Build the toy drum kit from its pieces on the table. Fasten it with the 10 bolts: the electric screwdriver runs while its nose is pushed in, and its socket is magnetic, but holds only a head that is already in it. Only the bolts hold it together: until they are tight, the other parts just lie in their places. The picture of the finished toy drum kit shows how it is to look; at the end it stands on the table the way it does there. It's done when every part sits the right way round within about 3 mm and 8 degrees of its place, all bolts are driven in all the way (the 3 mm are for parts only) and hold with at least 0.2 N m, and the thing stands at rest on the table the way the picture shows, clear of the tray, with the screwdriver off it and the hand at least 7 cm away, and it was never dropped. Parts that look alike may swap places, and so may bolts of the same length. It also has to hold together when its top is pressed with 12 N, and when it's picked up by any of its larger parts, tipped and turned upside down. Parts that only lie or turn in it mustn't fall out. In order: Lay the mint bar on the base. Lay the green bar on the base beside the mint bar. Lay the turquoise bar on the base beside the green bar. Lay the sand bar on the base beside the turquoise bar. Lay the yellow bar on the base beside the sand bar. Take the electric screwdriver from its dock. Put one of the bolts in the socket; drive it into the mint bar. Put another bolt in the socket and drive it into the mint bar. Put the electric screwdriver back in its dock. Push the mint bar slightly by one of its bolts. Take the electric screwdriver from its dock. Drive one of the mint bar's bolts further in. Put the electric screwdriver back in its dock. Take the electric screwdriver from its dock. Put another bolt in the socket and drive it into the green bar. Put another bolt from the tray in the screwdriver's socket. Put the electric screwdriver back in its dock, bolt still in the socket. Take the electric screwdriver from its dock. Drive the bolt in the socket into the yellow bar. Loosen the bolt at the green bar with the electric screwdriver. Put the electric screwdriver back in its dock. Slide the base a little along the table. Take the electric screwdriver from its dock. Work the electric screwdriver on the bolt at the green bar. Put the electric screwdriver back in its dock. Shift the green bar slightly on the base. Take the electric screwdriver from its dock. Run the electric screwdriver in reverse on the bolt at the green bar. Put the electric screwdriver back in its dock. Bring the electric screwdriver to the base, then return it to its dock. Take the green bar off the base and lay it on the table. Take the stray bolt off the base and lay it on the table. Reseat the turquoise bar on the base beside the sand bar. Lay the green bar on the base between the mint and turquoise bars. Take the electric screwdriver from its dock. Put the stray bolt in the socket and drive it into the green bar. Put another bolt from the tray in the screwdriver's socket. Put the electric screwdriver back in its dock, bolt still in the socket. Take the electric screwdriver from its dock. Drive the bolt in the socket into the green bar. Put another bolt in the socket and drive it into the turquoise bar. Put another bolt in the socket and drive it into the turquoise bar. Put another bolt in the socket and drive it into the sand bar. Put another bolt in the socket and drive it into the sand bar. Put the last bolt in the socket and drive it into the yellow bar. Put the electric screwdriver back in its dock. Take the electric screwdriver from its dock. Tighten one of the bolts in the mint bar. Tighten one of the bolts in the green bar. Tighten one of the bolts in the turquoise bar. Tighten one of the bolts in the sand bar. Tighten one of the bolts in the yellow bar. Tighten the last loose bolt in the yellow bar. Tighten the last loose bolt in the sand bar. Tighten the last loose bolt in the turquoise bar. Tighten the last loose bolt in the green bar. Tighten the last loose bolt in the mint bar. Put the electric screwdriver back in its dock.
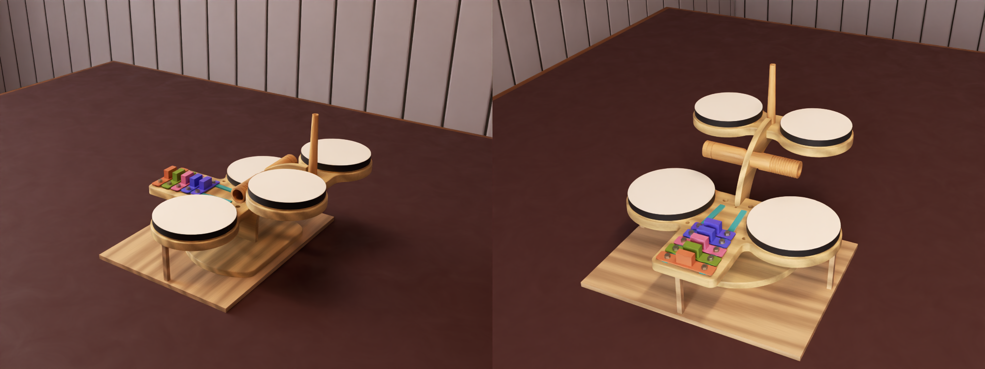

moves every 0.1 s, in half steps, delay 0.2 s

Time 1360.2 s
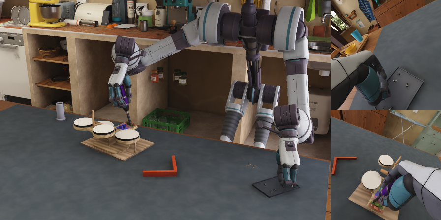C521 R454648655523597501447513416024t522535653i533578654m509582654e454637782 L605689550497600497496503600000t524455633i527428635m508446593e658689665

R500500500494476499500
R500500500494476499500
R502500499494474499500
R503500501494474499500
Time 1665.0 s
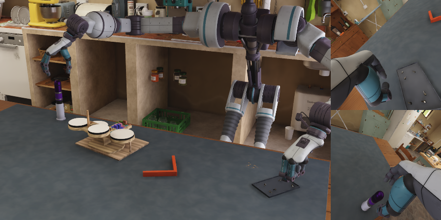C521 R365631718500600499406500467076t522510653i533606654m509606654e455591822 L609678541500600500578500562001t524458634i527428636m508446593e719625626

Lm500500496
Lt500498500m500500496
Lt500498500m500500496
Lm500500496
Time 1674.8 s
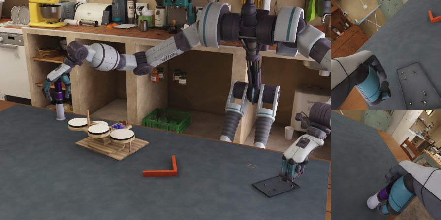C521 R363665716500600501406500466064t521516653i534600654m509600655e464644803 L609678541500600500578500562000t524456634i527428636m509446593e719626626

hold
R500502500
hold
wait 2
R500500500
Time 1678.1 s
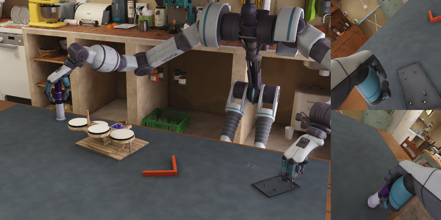C521 R363666717500600501406500466029t522534652i533583653m509584652e465644804 L609678541500600500578500562000t524456634i527428636m509446593e719626626

Rt501518496i500494499m500494499
Rt501515497i500496500m500496500
Rt501520495i500493499m499494499
Rt502521494m499493498
Rt502520494
Rt501518494i499495498m500495498
Rt501517495i499496499
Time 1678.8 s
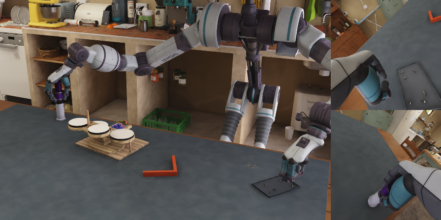C521 R363666717500600501406500466026t522535652i533581654m509582653e465644804 L609678541500600500578500563000t524456634i527428636m509446593e719626626

hold
Rt502518495i499495499
hold
hold
hold
hold
Rt502521494i499494498m500494498
Rt502525492i499491497m500492497
Rt503528491i499489497m500489497
hold
hold
hold
Rt503529490m499489496
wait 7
R497500499
R497498499
R497494499
R497486499m500489496
R497478499
R497466499499500503500t502528491
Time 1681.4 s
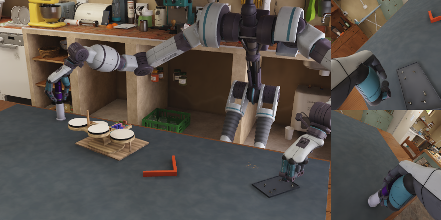C521 R363666717500600501406500466025t522535652i533580654m508581653e465644804 L609678541500600500578500562000t524456634i527428636m509446593e719626626

R498456501i498489497
R501446502
R500440500
R501438497
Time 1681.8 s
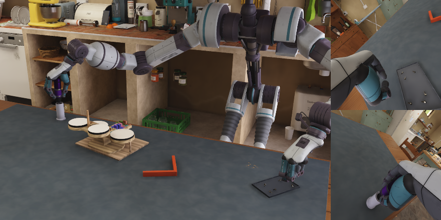C521 R363659717499600501406499466025t523536653i533581654m509581653e463641804 L609678541500600500578500563000t524456634i527428636m509446593e719626626

R502436496
R506436494500498500500
R516442488500494500500
R536454475500486500500
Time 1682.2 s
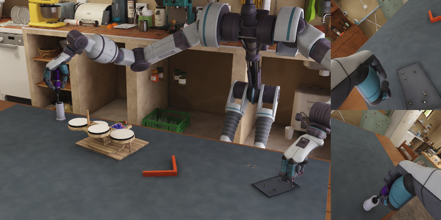C521 R363645716499600501406499466025t523536653i533581654m509581653e459636803 L609678541500600500578500563000t524456634i527428636m509446593e719626626

R555468463499480498500
R569480455501474497500t501528491
R576488453501470497500
R586492449501468497500
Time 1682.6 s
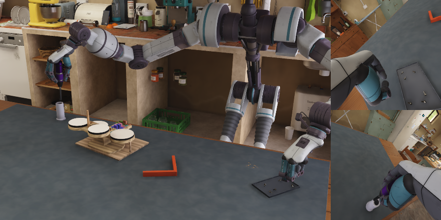C521 R373638709499600501411499454025t523536653i533581654m509582653e459634803 L609678541500600500578500563000t524456634i527428636m509446593e719626626

R589494447499466498500
R587494446499468498500
R585496443501468497500
R584498438501466497500
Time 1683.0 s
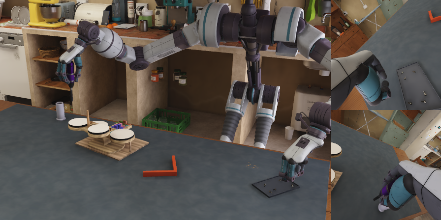C521 R389637700499600501423500436025t523536653i533581654m509582653e460637803 L609678541500600500578500562000t524456634i527428636m509446593e719626626

R586500435501466497500m500488495
R591500434501466497500
R595500436499466498500
R592502440498468497500
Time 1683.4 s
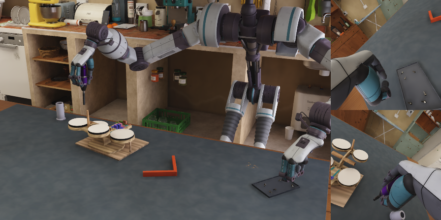C521 R407637687499600502440501420025t523536653i533581654m509582653e458636800 L609678541500600500578500563000t524456634i527428636m509446593e719626626

R589504442498468497500
R587508443501466497500
R587510443501466497500
R587510443499468498500
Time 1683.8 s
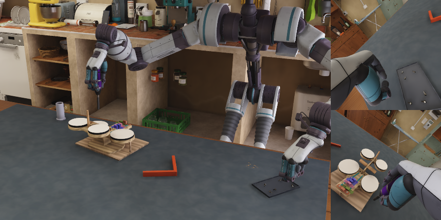C521 R426638675499600502460502408025t523536653i533581654m509582653e456635795 L609678541500600500578500563000t524456634i527428636m509446593e719626626

R580506448499470498500e498514459
R561506458499476498500
R542504469499482498500
R526504481499488498500
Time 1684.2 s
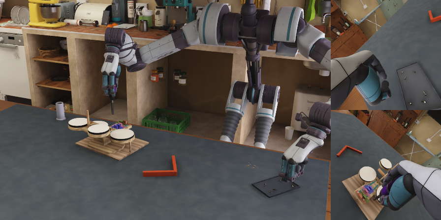C521 R443640664499600503481503402025t523536653i533581654m509582653e455636788 L609678540500600500578500563000t524456634i527428636m509446593e719626626

R514498489499494498500
R507498496
R502498499499500498500
R500498500t500527490
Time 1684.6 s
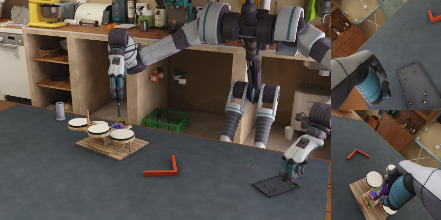C521 R447640660500600503488503401025t523536653i533581654m509582653e455637785 L609678541500600500578500562000t524456634i527428636m509446593e719626626

R500498500
hold
hold
Rt502527491
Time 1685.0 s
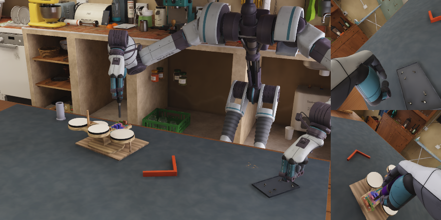C521 R447641660500600502488502401025t522536653i533581654m509582653e455637785 L609678541500600500578500562000t524456634i527428636m509446593e719626626

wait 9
Rm500487495
hold
hold
Rm499487495
hold
hold
hold
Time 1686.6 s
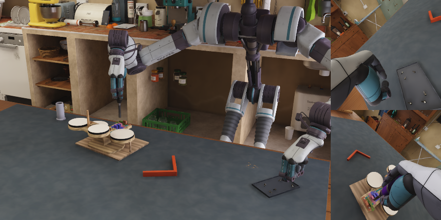C521 R447641660500600502488502401025t522536653i533581654m509582653e455637785 L609678541500600500578500562000t524456634i527428636m509446593e719626626

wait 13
Rt503527491
hold
hold
hold
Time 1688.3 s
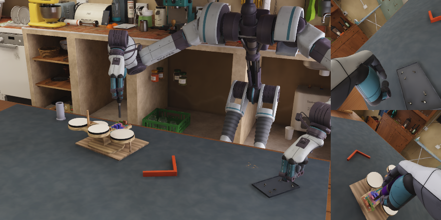C521 R447641660500600502488502401025t522536653i533581654m509582653e455637785 L609678541500600500578500563000t524456634i527428636m509446593e719626626

hold
hold
Rt501527491
hold
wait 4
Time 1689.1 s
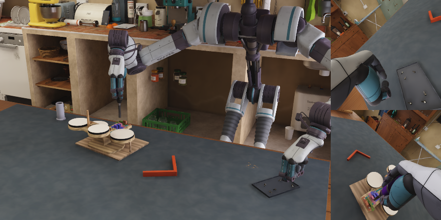C521 R447641660500600502488502401025t522536653i533581654m509582653e455637785 L609678541500600500578500562000t524456634i527428636m509446593e719626626

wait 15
R502498499
R501502494
R503504489
R502508485
R503510486
R502512492
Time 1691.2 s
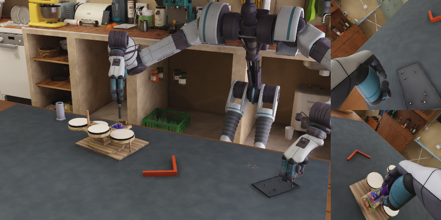C521 R448642658500600502488502401025t522536653i533581654m509582653e455638783 L609678541500600500578500563000t524456634i527428636m509446593e719626626

R501508497
hold
hold
hold
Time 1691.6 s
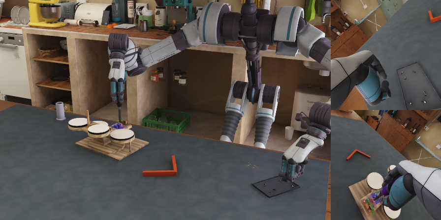C521 R448644657500600502488502401025t522536653i533581654m509582653e455639783 L609678541500600500578500562000t524456634i527428636m509446593e719626626

hold
hold
hold
hold
hold
hold
Rm500486495
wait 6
R500498500
R500500500
hold
R500500500
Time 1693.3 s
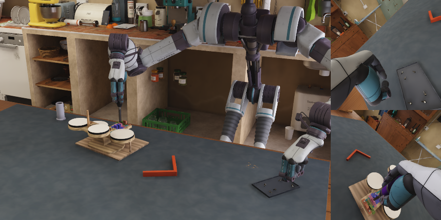C521 R448644657500600502488502401025t522536653i533581654m509582653e456639783 L609678541500600500578500563000t524456634i527428636m509446593e719626626

R500500500
hold
R501500502
R501500502
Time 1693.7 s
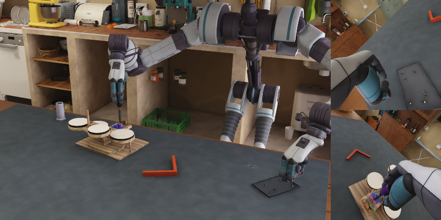C521 R448645657500600502488502401025t522536653i533581654m509582653e456639783 L609678541500600500578500563000t524456634i527428636m509446593e719626626

R500500500
R502500499
R502500499
R500500500
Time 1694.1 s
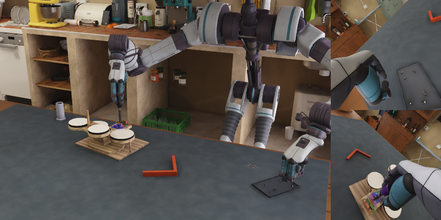C521 R448645657500600502488502401025t522536653i533581654m509582653e456640783 L609678541500600500578500562000t524456634i527428636m509446593e719626626

hold
hold
R500498500
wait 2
Rm499486494e482460521
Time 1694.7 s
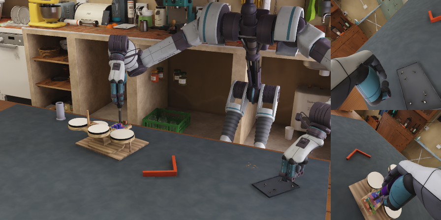C521 R448646657500600502488502401025t522536653i533581654m509582653e456640783 L609678541500600500578500562000t524456634i527428636m509446593e719626626

hold
R499498503
hold
R500500500
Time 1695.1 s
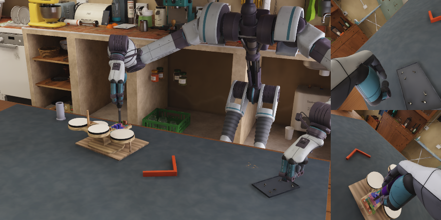C521 R448646657500600502488502401025t522536653i533581654m509582653e454635786 L609678541500600500578500563000t524456634i527428636m509446593e719626626

R500500500
hold
R501500502
hold
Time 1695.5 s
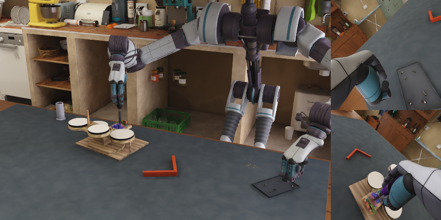C521 R448646657500600502488502401025t522536653i533581654m509582653e454635786 L609678540500600500578500562000t524456634i527428636m509446593e719626626

hold
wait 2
Re493484507
hold
R500500500
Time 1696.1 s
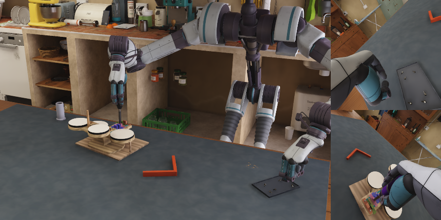C521 R448647657500600502488502401025t522536653i533581654m509582653e453634787 L609678541500600500578500563000t524456634i527428636m509446593e719626626

hold
hold
hold
hold
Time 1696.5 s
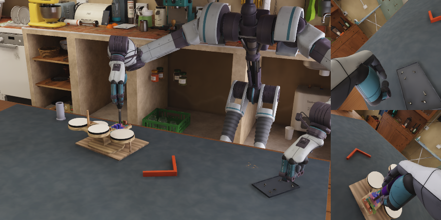C521 R448647657500600502488502401025t522536653i533581654m509582653e453633787 L609678541500600500578500562000t524456634i527428636m509446593e719626626

hold
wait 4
Rt501527490e493484507
hold
R500500500
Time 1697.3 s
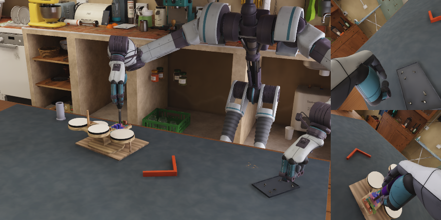C521 R448647657500600502488502401025t522536653i533581654m509582653e453632787 L609678541500600500578500562000t524456634i527428636m509446593e719626626

hold
hold
hold
hold
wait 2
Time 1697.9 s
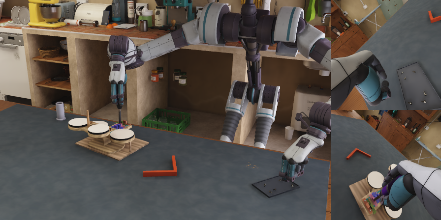C521 R448647657500600502488502401025t522536653i533581654m509582653e452631788 L609678541500600500578500563000t524456634i527428636m509446593e719626626

hold
hold
Rt500527491
hold
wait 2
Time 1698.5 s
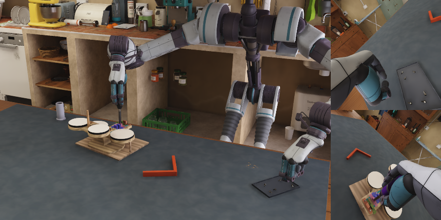C521 R448647657500600502488502401025t522536653i533581654m509582653e452631788 L609678541500600500578500562000t524456634i527428636m509446593e719626626

hold
hold
hold
hold
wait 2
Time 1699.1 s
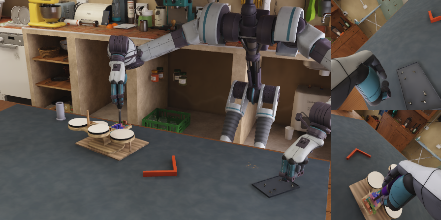C521 R448647657500600502488502401025t522536653i533581654m509582653e452631788 L609678541500600500578500562000t524456634i527428636m509446593e719626626

R500496500
R500494500501500497500
R497490499500506493500
R496488500502512487500
R493492500505516481500
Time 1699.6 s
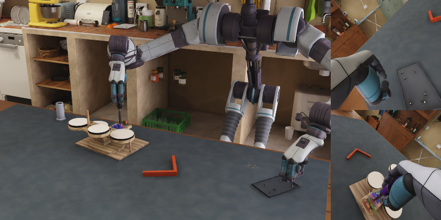C521 R448646657502600503488503401025t521536653i533581654m509582653e452631787 L609678541500600500578500562000t524456634i527428636m509446593e719626626

R491498501505520478500t502527490
R490500499505520478500
R493500500505518481500
R497504499503512489500
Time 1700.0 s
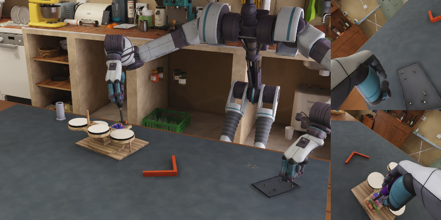C521 R447645657516599504476508403025t521536653i533581654m509582653e452632785 L609678540500600500578500563000t524456634i527428636m509446593e719626626

R500508500501506494500t502527491m500486494
R503508501
R503504501
hold
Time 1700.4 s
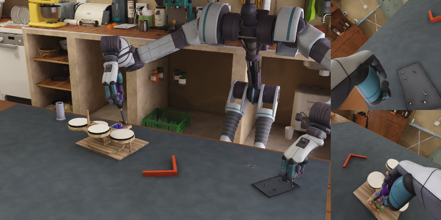C521 R447647657524597505470512405025t521536652i533581654m509582653e453634785 L609678541500600500578500562000t524456634i527428636m509446593e719626626

hold
hold
hold
R500498500
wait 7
Rt503527491
hold
hold
